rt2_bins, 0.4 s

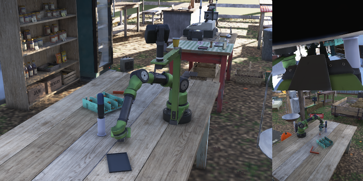R 216 325 18, 27 -83 -48, 95 31 0, 17. Camera -346 1702 771, 32 -89 -33, -94 -34 1

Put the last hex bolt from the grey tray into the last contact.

0 128 128 128 128 128 128 254
